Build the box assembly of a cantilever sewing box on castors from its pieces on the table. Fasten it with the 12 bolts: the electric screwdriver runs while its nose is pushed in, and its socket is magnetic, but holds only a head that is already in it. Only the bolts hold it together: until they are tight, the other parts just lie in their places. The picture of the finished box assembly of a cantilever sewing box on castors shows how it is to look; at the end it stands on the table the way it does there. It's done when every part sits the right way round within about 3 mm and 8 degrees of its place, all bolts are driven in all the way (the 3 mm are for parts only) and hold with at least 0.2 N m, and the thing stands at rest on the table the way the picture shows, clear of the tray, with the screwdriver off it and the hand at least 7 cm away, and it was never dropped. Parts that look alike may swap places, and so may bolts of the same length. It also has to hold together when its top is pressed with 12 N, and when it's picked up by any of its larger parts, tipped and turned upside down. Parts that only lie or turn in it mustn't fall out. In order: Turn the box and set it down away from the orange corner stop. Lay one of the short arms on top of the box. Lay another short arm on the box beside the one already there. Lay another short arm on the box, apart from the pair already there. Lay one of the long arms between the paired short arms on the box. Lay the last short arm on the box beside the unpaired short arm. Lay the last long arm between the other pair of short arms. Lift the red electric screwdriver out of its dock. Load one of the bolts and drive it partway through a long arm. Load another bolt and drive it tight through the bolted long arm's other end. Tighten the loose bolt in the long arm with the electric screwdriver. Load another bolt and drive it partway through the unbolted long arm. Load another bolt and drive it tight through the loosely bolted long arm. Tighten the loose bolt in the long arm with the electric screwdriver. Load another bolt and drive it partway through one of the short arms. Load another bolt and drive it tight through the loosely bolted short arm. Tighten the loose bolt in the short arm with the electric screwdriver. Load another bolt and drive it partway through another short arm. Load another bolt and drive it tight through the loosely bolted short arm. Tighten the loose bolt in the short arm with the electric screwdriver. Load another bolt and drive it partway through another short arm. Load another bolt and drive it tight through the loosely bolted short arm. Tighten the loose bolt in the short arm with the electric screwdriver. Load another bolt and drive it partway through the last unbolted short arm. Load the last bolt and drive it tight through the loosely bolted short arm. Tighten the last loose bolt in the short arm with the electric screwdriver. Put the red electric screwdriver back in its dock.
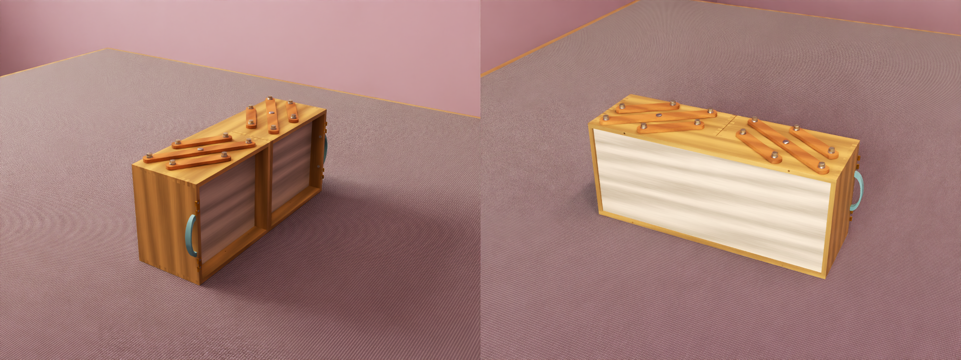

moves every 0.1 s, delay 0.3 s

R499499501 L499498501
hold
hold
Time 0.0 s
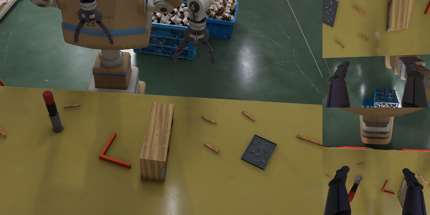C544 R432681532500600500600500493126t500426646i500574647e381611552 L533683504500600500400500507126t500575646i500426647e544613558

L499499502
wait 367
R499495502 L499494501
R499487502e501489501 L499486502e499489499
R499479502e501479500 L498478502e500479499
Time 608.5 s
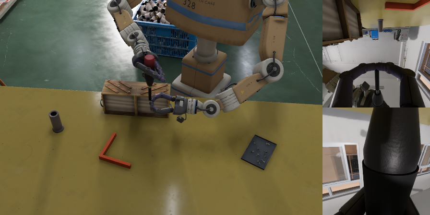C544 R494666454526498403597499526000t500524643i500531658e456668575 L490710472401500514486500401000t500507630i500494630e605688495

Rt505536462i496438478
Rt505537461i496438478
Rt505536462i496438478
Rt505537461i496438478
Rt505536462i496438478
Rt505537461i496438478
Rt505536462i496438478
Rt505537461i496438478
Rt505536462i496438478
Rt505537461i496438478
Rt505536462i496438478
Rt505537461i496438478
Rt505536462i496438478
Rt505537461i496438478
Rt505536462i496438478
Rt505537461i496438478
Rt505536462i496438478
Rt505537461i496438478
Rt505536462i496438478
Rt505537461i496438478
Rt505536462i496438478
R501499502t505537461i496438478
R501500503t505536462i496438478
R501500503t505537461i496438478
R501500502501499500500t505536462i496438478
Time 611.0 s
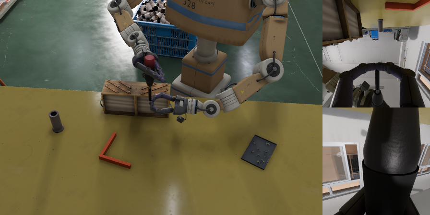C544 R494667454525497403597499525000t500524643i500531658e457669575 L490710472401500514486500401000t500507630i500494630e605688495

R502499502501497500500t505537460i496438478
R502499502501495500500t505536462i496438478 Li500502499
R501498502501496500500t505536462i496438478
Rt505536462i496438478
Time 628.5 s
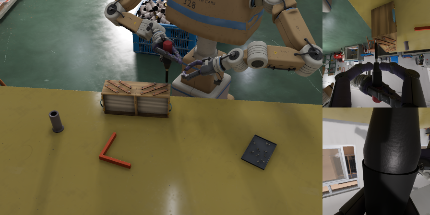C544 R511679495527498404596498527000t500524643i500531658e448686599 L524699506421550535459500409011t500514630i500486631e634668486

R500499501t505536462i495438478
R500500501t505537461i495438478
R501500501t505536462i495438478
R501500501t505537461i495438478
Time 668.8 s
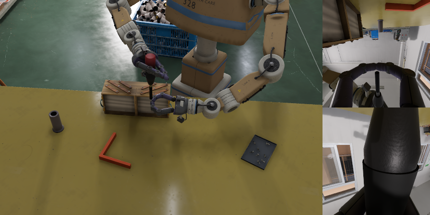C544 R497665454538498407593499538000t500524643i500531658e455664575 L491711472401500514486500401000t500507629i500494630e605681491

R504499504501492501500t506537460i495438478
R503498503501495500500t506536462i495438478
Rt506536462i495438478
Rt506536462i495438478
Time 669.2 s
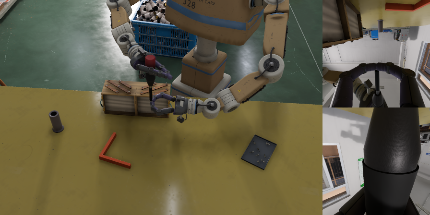C544 R500667456552498415585499552000t500524643i500531658e456663573 L491711472401500514486500401000t500507629i500494630e605681491

Rt506537461i495438478
Rt506536462i495438478
Rt506537461i495438478
Rt506536462i495438478
Rt506537461i495438478
Rt506536462i495438478
Rt506537461i495438478
Rt506536462i495438478
Rt506537461i495438478
Rt506536462i495438478
Rt506537461i495438478
Rt506536462i495438478
Rt506537461i495438478
Rt506536462i495438478
Rt506537461i495438478
Rt506536462i495438478
Rt506537461i495438478
Rt506536462i495438478
Rt506537461i495438478
Rt506536462i495438478
Rt506537461i495438478
Rt506536462i495438478
R500499502t506537461i495438478
Rt506536463i495438478
R501500503500499501500t506537461i495438478
R501500503500498501500t506536463i495438478
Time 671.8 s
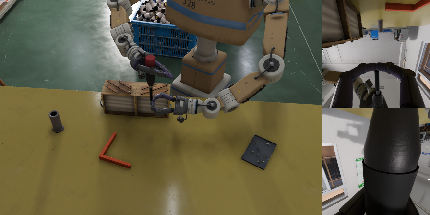C544 R501667456555498417583498555000t500524643i500531658e457662573 L491711472401500514486500401000t500507629i500494630e605681491

R502499503501497501500t506537461i495438478
R502498504501495500500t506536462i495438478
R502498504t506537461i495438478
Rt506536462i495438478
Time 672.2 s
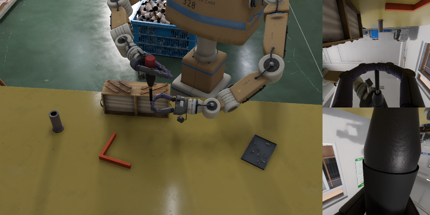C544 R501668456556498417583499556000t500524643i500531658e457662572 L491711472401500514486500401000t500507629i500494630e605681491

R499498502501501501500t506536463i495438478
R497498501501504501500t506537461i495438478
R497498500500506500500t506536462i495438478
R497498500500507500500t506537461i495438478
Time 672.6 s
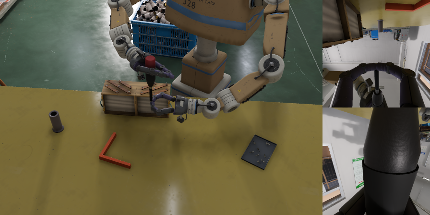C544 R502668457560498420580498560000t500524643i500531658e458661572 L491711472401500514486500401000t500507629i500494630e605681491

R498498500500506501500t506536462i495438478
R499497501501505501500t506537461i495438478
R499498502501502500500t506536462i495438478
R499498503500499500500t506536462i495438478
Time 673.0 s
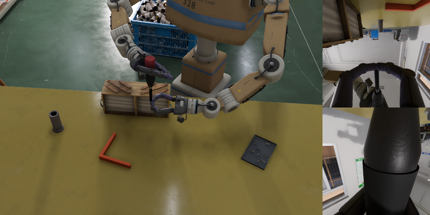C544 R500668456554498416584498554000t500524643i500531658e457663573 L491711472401500514486500401000t500507629i500494630e605681491

R501498504500497500500t506537461i495438478
R502498503501495500500t506537461i495438478 L500498501
R502498503t506537461i495438478
R502499502501498501500t506536462i495438478
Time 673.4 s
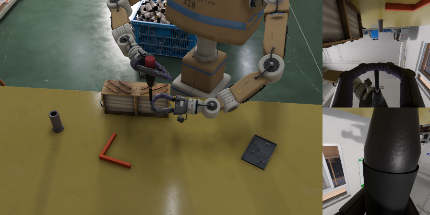C544 R500668456551498414586499551000t500524643i500531658e456663574 L491711472401500514486500401000t500507629i500494630e605681491

Rt506537461i495438478
R501497502t506536462i495438478
R501496502t506537461i495438478
R500494502t506536462i495438478
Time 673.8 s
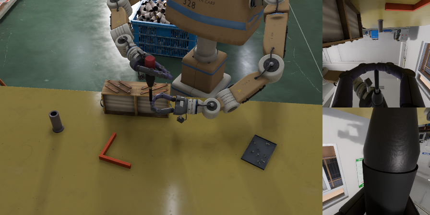C544 R500668456555498417583498555000t500524643i500531658e457663573 L491711472401500514486500401000t500507629i500494630e605681491

R500492502t506537461i495438478
R500490502t506536462i495438478
R500490502t506537461i495438478
R500491503t506536462i495438478 Li500502499
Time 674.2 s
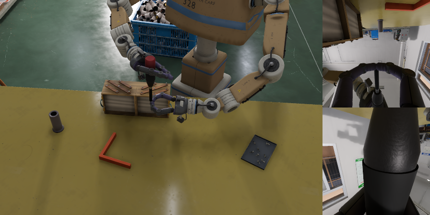C544 R501668456555499417583499555000t500524643i500531658e457662573 L491711472401500514486500401000t500507629i500493630e605681491

R500493503t506537461i495438478
R500496502t506536462i495438478
Rt506537461i495438478
Rt506536462i495438478
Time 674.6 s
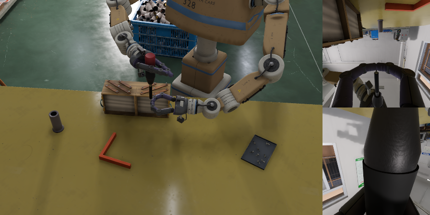C544 R501665456555498417583499555000t500524643i500531658e456661573 L491711472401500514486500401000t500506629i500495630e605681491

Rt506537461i495438478
Rt506536462i495438478
Rt506537461i495438478
Rt506536462i495438478
Rt506537461i495438478
Rt506536462i495438478
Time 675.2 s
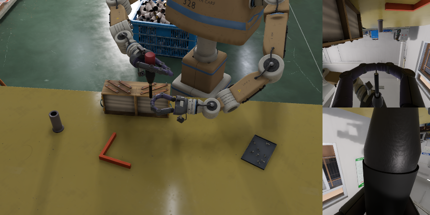C544 R500664456555499417583499555000t500524643i500531658e456660573 L491711472401500514486500401000t500506629i500495630e605681491

Rt506537461i495438478
Rt506536462i495438478
Rt506537461i495438478
Rt506536462i495438478
Rt506537461i495438478
Rt506536462i495438478
Rt506537461i495438478
Rt506536462i495438478
Rt506537461i495438478
Rt506536462i495438478
Rt506537461i495438478
Rt506536462i495438478
Rt506537461i495438478
Rt506536462i495438478
Rt506537461i495438478
Rt506536462i495438478
Rt506537461i495438478
Rt506536462i495438478
Rt506537461i495438478
Rt506536462i495438478
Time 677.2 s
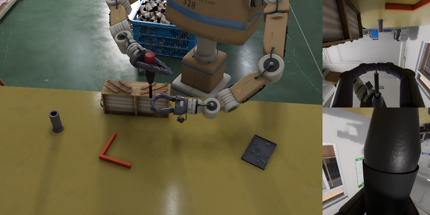C544 R500664456555499417583499555000t500524643i500531658e456660573 L491711472401500514486500401000t500506629i500495630e605681491

Rt506537461i495438478
Rt506536462i495438478
Rt506537461i495438478
Rt506536462i495438478
Rt506537461i495438478
Rt506536462i495438478
Rt506537461i495438478
Rt506536462i495438478
Rt506537461i495438478
Rt506536462i495438478
Rt506537461i495438478
Rt506536462i495438478
Rt506537461i495438478
Rt506536462i495438478
Rt506537461i495438478
Rt506536462i495438478
Rt506537461i495438478
Rt506536462i495438478
Rt506537461i495438478
Rt506536462i495438478
Rt506537461i495438478
Rt506536462i495438478
Rt506537461i495438478
Rt506536462i495438478
Rt506537461i495438478
Rt506536462i495438478
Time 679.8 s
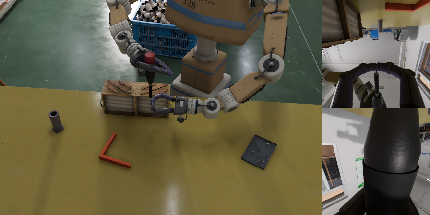C544 R500664456555499417583499555000t500524643i500531658e456660573 L491711472401500514486500401000t500506629i500495630e605681491

Rt506537461i495438478
Rt506536462i495438478
Rt506537461i495438478
Rt506536462i495438478
Rt506537461i495438478
Rt506536462i495438478
Rt506537461i495438478
Rt506536462i495438478
Rt506537461i495438478
Rt506536462i495438478 Li500501500
Rt506537461i495438478 Lt500502500i500498500
Rt506536462i495438478 Lt500505501i500495501
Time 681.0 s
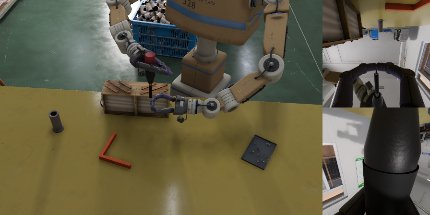C544 R500664456555499417583499555000t500524643i500531658e456660573 L491711472401500514486500401000t500506629i500495630e605681491

Rt506537461i495438478 Lt500506501i500494501
Rt506536462i495438478 Lt500504501
Rt506537461i495438478
Rt506536462i495438478 L501499502t500502500i500497500
Rt506537461i495438478 L503498502t500502500
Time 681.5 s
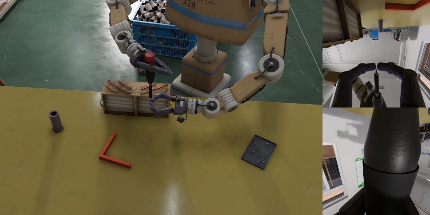C544 R500664456555499417583499555000t500524643i500531658e456660573 L491711472401500514486500401002t500510630i500491630e605681491

R500498503t506536462i495438478 L506498502t500502500
R500499505t506537461i495438478 L510497502500500499500
R497501511t506536462i495438478 L511495506500499497500i500499500
R494503517t506537461i495438478 L512491513500497493500
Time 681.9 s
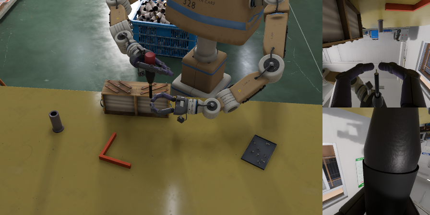C544 R500664456555499417583499555000t500524643i500531658e456660573 L491711472401500514486500401009t500513630i500487631e606681491

R492506525t506536462i495438478 L510487522499495489500
R490508531t506537461i495438478 L507484531499494484500
R487509535t506536462i495438478 L505483539500492480500e512471486
R486510536t506537461i495438478 L504482543500491479500
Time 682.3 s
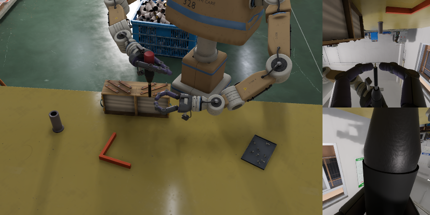C544 R499665460555499417583499555000t500524643i500531658e453662576 L496710474401505511489501401011t500514630i500486631e613679488

R488510533t506536462i495438478 L504483540499492480500
R490510529t506537461i495438478 L504483535499493482500
R494510522t506536462i495438478 L504487527499494486500
R496509514t506537461i495438478 L502491518499496491500
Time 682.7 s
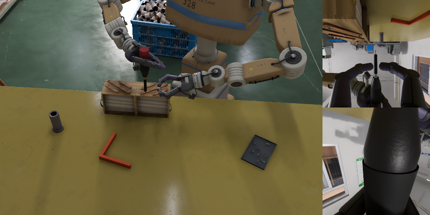C544 R494670473555499416584499555000t500524643i500531658e443666588 L498704489405530500501503400011t500514630i500486631e619668483

R499506506t506536462i495438478 L501495510499498495500
R500503502t506537461i495438478
R501501501501499500500t506536462i495438478 L501498502500500499500
Rt506537461i495438478
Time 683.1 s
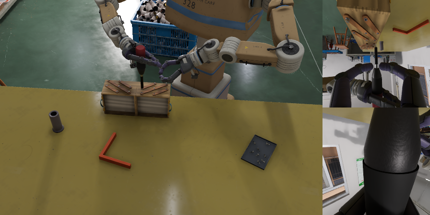C544 R490675482555499417583499555000t500524643i500531658e439669596 L499700500413548491510500400011t500514630i500486631e612660480

Rt506536462i495438478
R501498501t506537461i495438478
Rt506536462i495438478
Rt506537461i495438478
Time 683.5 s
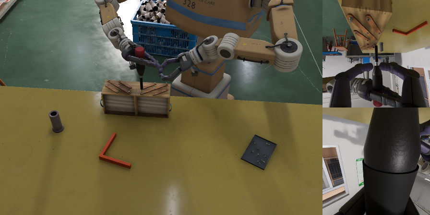C544 R490676482556499417583498556000t500524643i500531658e439670597 L500699501414550491511500401011t500514630i500486631e611658480

Rt506536462i495438478
Rt506537461i495438478
Rt506536462i495438478
Rt506537461i495438478
Rt506536462i495438478
Rt506537461i495438478
Rt506536462i495438478
Rt506537461i495438478
Rt506536462i495438478
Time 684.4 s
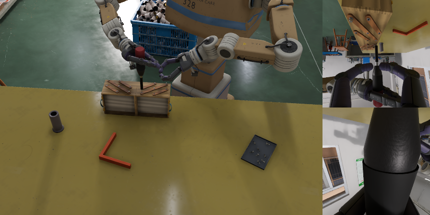C544 R490676482556499417583498556000t500524643i500531658e439670596 L500699501414550491510500401011t500514630i500486631e611658480

Rt506537461i495438478
Rt506536462i495438478
Rt506537461i495438478
Rt506536462i495438478
Rt506537461i495438478
Rt506536462i495438478
Rt506537461i495438478
Rt506536462i495438478
Rt506537461i495438478
Rt506536462i495438478
Rt506537461i495438478
Rt506536462i495438478
Rt506537461i495438478
Rt506536462i495438478
Rt506537461i495438478
Rt506536462i495438478
R501499501t506537461i495438478
R501500501t506536462i495438478
R501502501t506537461i495438478
R500503502t506536462i495438478
R501502502t506537461i495438478
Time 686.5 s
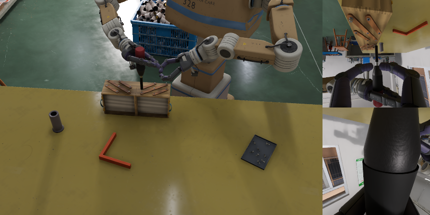C544 R490676482556499417583498556000t500524643i500531658e439670596 L500699501414550491510500401011t500514630i500486631e611658480

R501501501t506536462i495438478
R501500500t506537461i495438478
R501501501t506536462i495438478
R501501501t506537461i495438478
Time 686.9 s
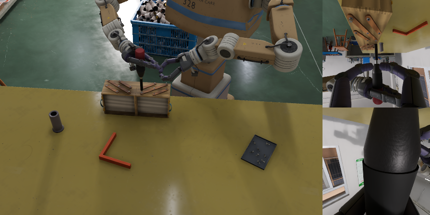C544 R490678482556499417583498556000t500524643i500531658e440671597 L500699501414550491510500401011t500514630i500486631e611658480

Rt506536462i495438478
Rt506537461i495438478
Rt506536462i495438478
Rt506537461i495438478
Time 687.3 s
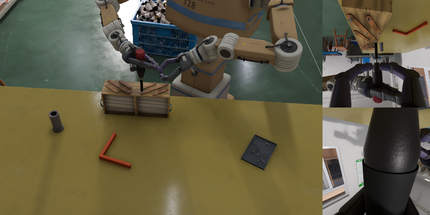C544 R490679482556499417583498556000t500524643i500531658e440671596 L500699501414550491510500401011t500514630i500486631e611658480

Rt506536462i495438478
Rt506537461i495438478
Rt506536462i494438478
Rt506537461i494438478
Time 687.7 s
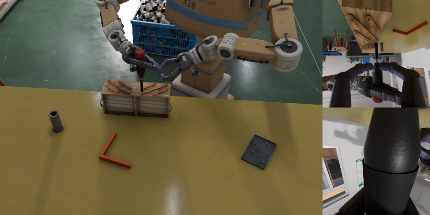C544 R490679482556499417583498556000t500524643i500531658e440671596 L500699501414550491510500401011t500514630i500486631e611658480

Rt506536462i494438478
Rt506537461i494438478
Rt506536462i494438478
Rt506537461i494438478
Rt506536462i494438478
Rt506537461i494438478
Rt506536462i494438478
Rt506537461i494438478
Rt506536462i494438478
Rt506537461i494438478
Rt506536462i494438478
Rt506537461i494438478
Rt506536462i494438478
Rt506537461i494438478
Rt506536462i494438478
Rt506537461i494438478
Rt506536462i494438478
Rt506537461i494438478
Rt506536462i494438478
Rt506537461i494438478
Rt506536462i494438478
Rt506537461i494438478
R501499501t506536462i494438478
Rt506537461i494438478
Rt506536462i494438478
R500498501t506537461i494438478
R500499501t506536462i494438478e499495497
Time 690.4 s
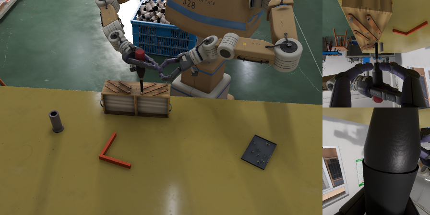C544 R490679482556499417583498556000t500524643i500531658e440671596 L500699501414550491510500401011t500514630i500486631e611658480

R500500501t506537461i494438478
R500500501t506536462i494438478
R501500501t506537461i494438478
Rt506536462i494438478
Rt506537461i494438478
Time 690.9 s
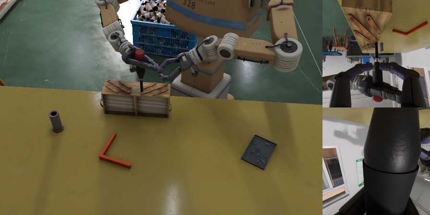C544 R490680482556499417583498556000t500524643i500531658e440671596 L500699501414550491510500401011t500514630i500486631e611658480

Rt506536462i494438478
Rt506537461i494438478
Rt506536462i494438478
Rt506537461i494438478
Rt506536462i494438478
Rt506537461i494438478
Rt506536462i494438478
Rt506537461i494438478
Rt506536462i494438478
Rt506537461i494438478
Rt506536462i494438478
Rt506537461i494438478
Rt506536462i494438478
Rt506537461i494438478
Rt506536462i494438478
Rt506537461i494438478
Rt506536462i494438478
Rt506537461i494438478
Rt506536462i494438478
Rt506537461i494438478
Rt506536462i494438478
Rt506537461i494438478
Rt506536462i494438478
Rt506537461i494438478
Rt506536462i494438478
Rt506537461i494438478
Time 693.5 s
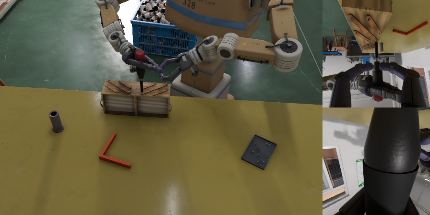C544 R490680482556499417583498556000t500524643i500531658e440671596 L500699501414550491510500401011t500514630i500486631e611658480

Rt506536462i494438478
Rt506537461i494438478
Rt506536462i494438478
Rt506537461i494438478
Rt506536462i494438478
Rt506537461i494438478
Rt506536462i494438478
Rt506537461i494438478
Rt506536462i494438478
Rt506537461i494438478
Rt506536462i494438478
Rt506537461i494438478
Rt506536462i494438478
Rt506537461i494438478
Rt506536462i494438478
Rt506537461i494438478
Rt506536462i494438478
Rt506537461i494438478
Rt506536462i494438478
Rt506537461i494438478
Rt506536462i494438478
Rt506537461i494438478
Rt506536462i494438478
Rt506537461i494438478
Rt506536462i494438478
Rt506537461i494438478
Rt506536462i494438478
Rt506537461i494438478
Rt506536462i494438478
Rt506537461i494438478
Rt506536462i494438478
Rt506537461i494438478
Rt506536462i494438478
Rt506537461i494438478
Rt506536462i494438478
Rt506537461i494438478
Rt506536462i494438478
Rt506537461i494438478
Rt506536462i494438478
Rt506537461i494438478
Rt506536462i494438478
Rt506537461i494438478
Rt506536462i494438478
Rt506537461i494438478
Rt506536462i494438478
R501500501t506537461i494438478
R501502501499500500500t506536462i494438478
R500503501t506537461i494438478
R500505501499500499500t506536462i494438478
Rt506537461i494438478
Rt506536462i494438478
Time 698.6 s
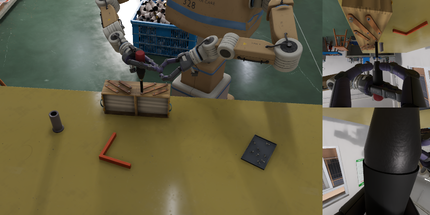C544 R490680482556499417583498556000t500524642i500531658e440671596 L500699501414550491510500401011t500514630i500486631e611658480

R501503501t506537461i494438478
Rt506536462i494438478
Rt506537461i494438478
Rt506536462i494438478
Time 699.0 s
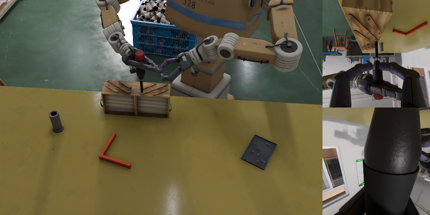C544 R490681482556499417583498556000t500524642i500531658e440671596 L500699501414550491510500401011t500514630i500486631e611658480

Rt506537461i494438478
R501503502t506536462i494438478
R501504501t506537461i494438478
Rt506536462i494438478
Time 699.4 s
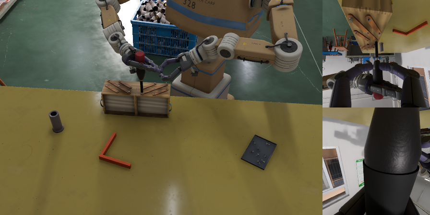C544 R490681482556499417583498556000t500524643i500531658e440671596 L500699501414550491510500401011t500514630i500486631e610658480

R501505501500500499500t506537461i494438478
R501506501502500499500t506536462i494438478
R501508500503500499500t506537461i494438478
R501508500502500499500t506536462i494438478
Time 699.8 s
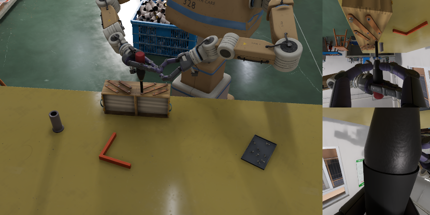C544 R490682482556499417583498556000t500524642i500531658e440671596 L500699501414550491510500401011t500514630i500486631e610658480

R501508501502500499500t506537461i494438478
Rt506536462i494438478
R501507502t506537461i494438478
Rt506536462i494438478
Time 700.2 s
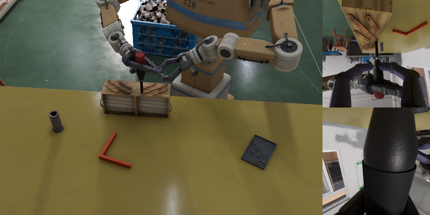C544 R490683481556503417583496556000t500524643i500531658e440670595 L500699501414550491510500401011t500514630i500486631e610658480

R501507503t506537461i494438478
Rt506536462i494438478
R501507502t506537461i494438478
R501507502t506536462i494438478
